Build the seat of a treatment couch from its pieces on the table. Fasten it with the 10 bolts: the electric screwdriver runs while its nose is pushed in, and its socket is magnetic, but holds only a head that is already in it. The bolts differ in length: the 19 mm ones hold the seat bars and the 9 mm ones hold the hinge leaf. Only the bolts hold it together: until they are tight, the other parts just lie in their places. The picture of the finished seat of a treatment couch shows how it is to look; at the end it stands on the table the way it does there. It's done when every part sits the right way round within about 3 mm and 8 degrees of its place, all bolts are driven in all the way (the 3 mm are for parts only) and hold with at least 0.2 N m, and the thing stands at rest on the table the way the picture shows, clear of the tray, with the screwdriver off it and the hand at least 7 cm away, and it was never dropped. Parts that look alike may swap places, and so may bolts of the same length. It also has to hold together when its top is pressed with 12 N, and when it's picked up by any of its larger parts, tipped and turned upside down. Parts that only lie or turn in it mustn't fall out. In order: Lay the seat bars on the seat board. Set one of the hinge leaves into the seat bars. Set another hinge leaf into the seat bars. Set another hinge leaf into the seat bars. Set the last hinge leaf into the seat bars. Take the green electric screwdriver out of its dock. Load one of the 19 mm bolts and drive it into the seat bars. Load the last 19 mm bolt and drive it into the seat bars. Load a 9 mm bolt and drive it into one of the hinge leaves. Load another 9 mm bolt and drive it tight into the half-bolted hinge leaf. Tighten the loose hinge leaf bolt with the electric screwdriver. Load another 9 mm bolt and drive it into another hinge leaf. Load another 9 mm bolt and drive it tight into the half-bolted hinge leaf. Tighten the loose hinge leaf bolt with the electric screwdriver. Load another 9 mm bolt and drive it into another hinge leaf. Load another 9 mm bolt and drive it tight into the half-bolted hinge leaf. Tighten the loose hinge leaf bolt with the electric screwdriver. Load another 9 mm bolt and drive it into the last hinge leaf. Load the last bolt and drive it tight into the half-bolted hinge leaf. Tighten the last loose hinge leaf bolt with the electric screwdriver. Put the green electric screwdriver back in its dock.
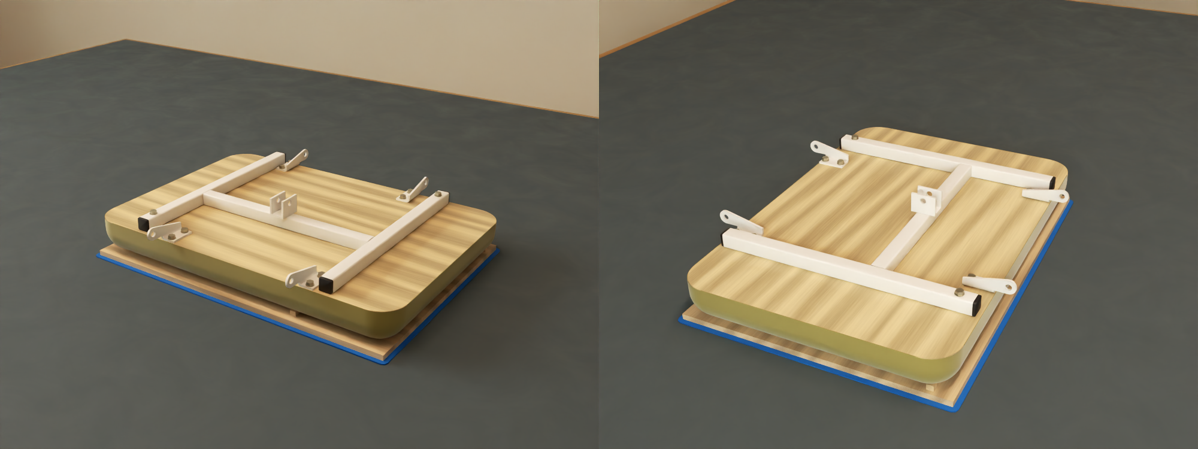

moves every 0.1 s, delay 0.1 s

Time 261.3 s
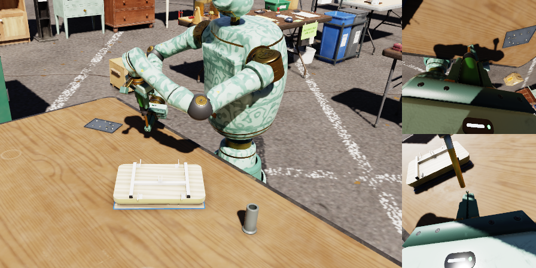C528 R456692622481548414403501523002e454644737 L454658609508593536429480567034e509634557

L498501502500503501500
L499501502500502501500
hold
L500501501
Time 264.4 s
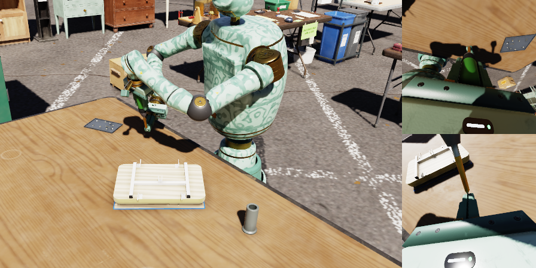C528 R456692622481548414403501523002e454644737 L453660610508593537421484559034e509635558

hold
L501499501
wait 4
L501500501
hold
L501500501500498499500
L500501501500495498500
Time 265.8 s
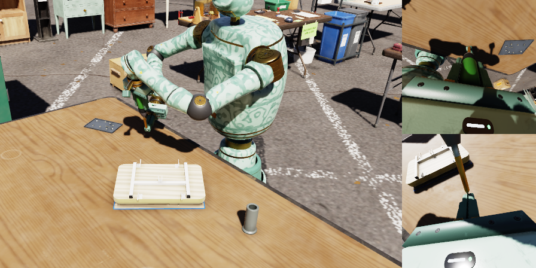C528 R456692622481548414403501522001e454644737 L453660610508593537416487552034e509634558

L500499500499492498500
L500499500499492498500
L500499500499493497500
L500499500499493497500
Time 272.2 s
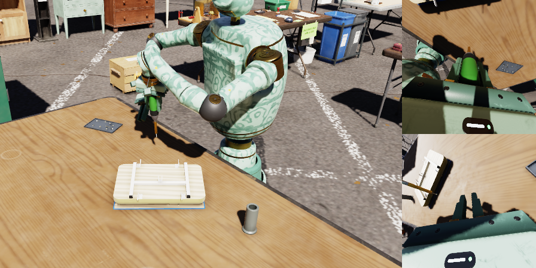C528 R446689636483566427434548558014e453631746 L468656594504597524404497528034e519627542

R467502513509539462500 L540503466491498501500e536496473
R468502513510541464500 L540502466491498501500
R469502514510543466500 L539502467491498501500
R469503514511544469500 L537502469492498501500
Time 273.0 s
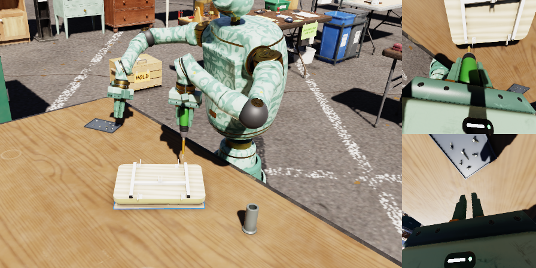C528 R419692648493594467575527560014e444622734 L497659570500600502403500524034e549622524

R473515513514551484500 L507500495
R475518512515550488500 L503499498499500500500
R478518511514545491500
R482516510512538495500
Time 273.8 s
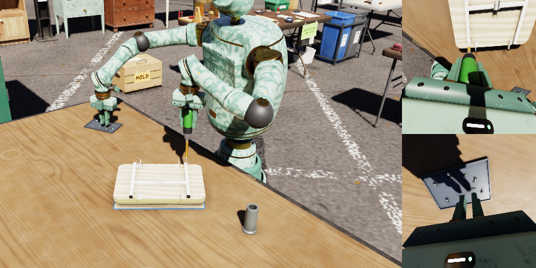C528 R405705655501600500594500465014e439622713 L500659568500600499403500523034e553621523

hold
hold
hold
hold
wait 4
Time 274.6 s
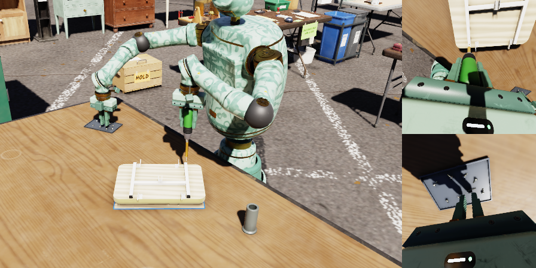C528 R404705655500600500594500466014e439623712 L500659568500600499403500523034e553621523

hold
hold
hold
hold
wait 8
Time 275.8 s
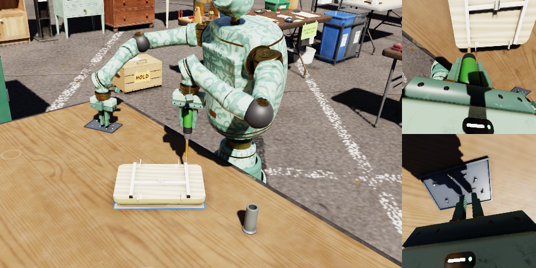C528 R404705655500600500594500466014e439623712 L500659568500600499403500523034e553621523

hold
hold
L500499500
L500500498
L499501498
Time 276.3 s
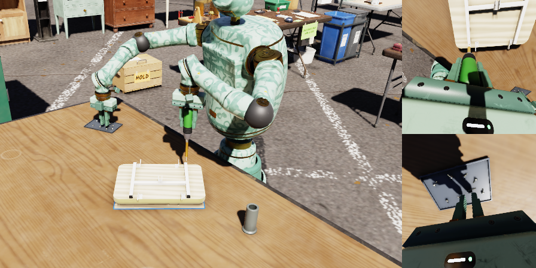C528 R404705655500600500594500466014e439623712 L500659568500600499403500523034e553621523

L499502498
hold
L500501500
hold
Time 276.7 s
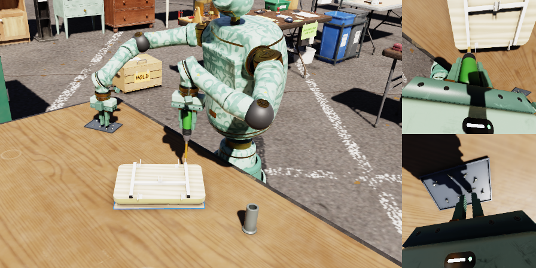C528 R404705655500600500594500466014e439623712 L499660567500600499403500523034e553622523

L501500500
hold
L501500500
hold
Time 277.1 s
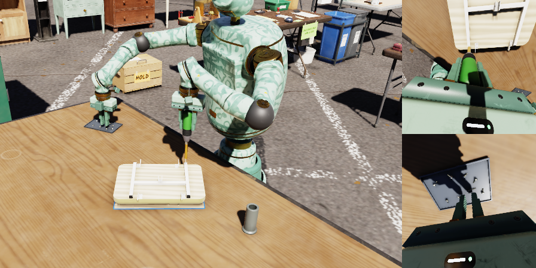C528 R404705655500600500594500466014e439623712 L499661567500600499403500523034e554622523

hold
L500499501
hold
hold
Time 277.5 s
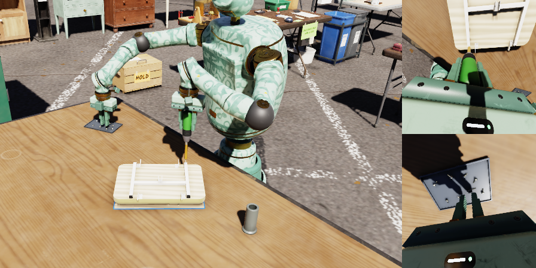C528 R404705655500600500594500466014e439623712 L499661567500600499403500523034e554623523

L501500500
hold
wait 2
L500500500
hold
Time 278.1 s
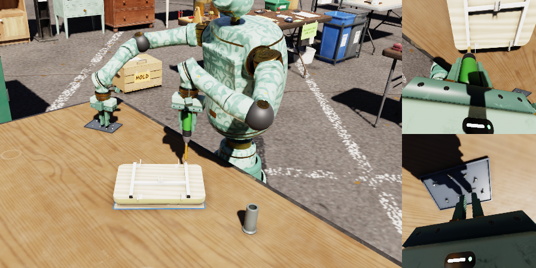C528 R404705655500600500594500466014e439623712 L499661567500600499403500523034e554623523

hold
L501499501
hold
L501500500
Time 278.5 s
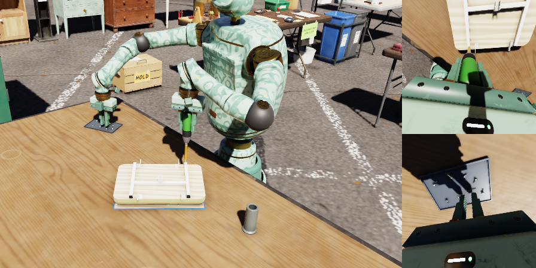C528 R404705655500600500594500466014e439623712 L499662567500600499403500523034e554623523

hold
hold
hold
L500500501
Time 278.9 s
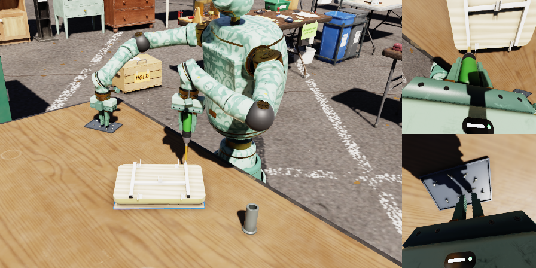C528 R404705655500600500594500466014e439623712 L499662567500600500403500523034e554623523

L500501501
L501502500
L501501500
L501501500
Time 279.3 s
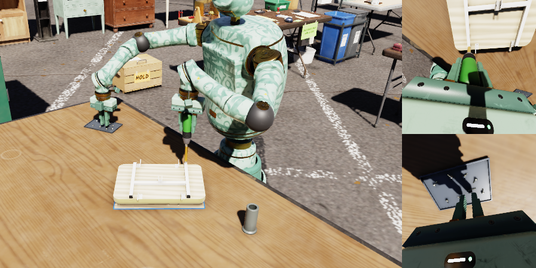C528 R404705655500600500594500466014e439623712 L499663567500600499403500523034e554624523

L500501501
L500501501e500506501
L500501500
L500501500
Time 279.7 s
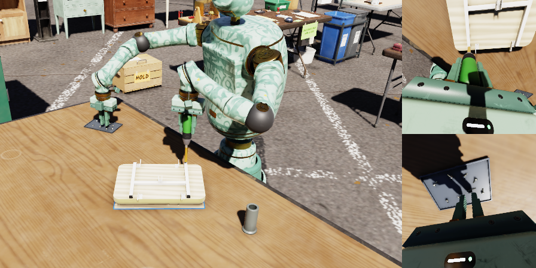C528 R404705655500600500594500466014e439623712 L499664567500600499403500523034e554625523

hold
L500500500500500501500
hold
hold
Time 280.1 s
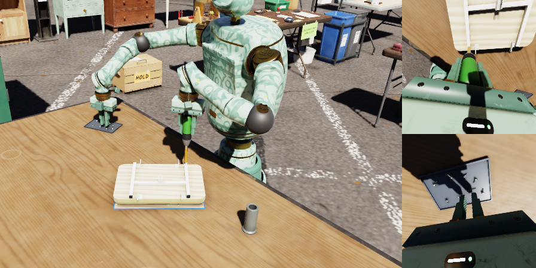C528 R404705655500600500594500466014e439623712 L499665567500600500403500523034e554626523

L500499501
hold
hold
L501500500
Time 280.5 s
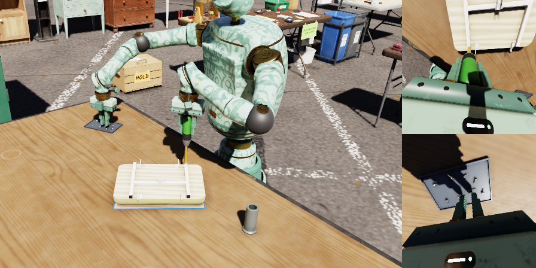C528 R404705655500600500594500466014e439623712 L499665567500600500403500523034e554627523

hold
hold
L500499500
hold
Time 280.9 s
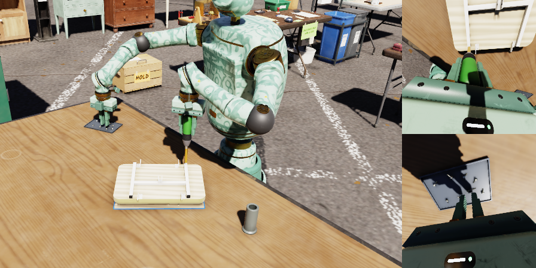C528 R404705655500600500594500466014e439623712 L499665567500600500403500523034e555627523

hold
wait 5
L500500501
L500501501
L500503501
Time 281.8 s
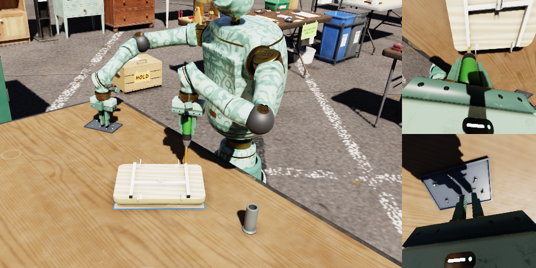C528 R404705655500600500594500466014e439623712 L499665567500600500403500523034e555627523

L500504500
L500504500
hold
L500503500
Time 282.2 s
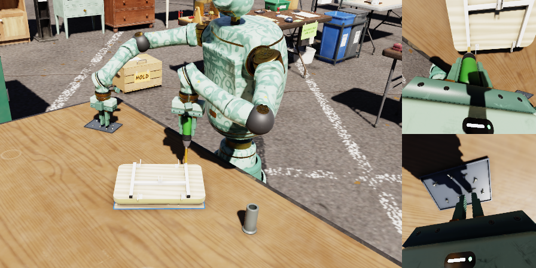C528 R404705655500600500594500466014e439623712 L499666567500600499403500523034e555627524

hold
L501503501
hold
L500503501
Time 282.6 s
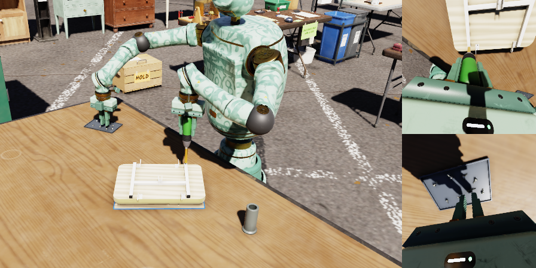C528 R404705655500600500594500466014e439623712 L499666567500600499403500523034e555627524

hold
hold
L499503500
hold
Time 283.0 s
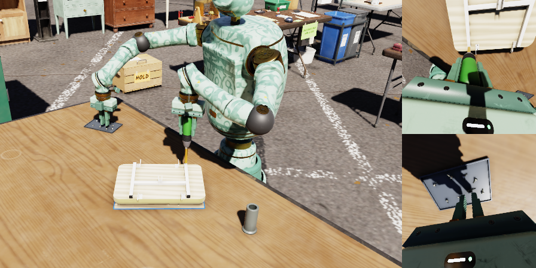C528 R404705655500600500594500466014e439623712 L499666567500600499403500523034e555627524

L500503500
hold
L501503500
hold
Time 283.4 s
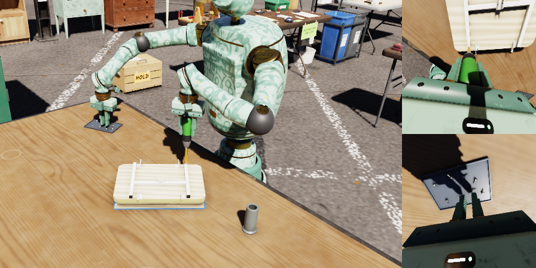C528 R404705655500600500594500466014e439623712 L499666567500600499403500523034e555627524

L500503501
hold
hold
hold
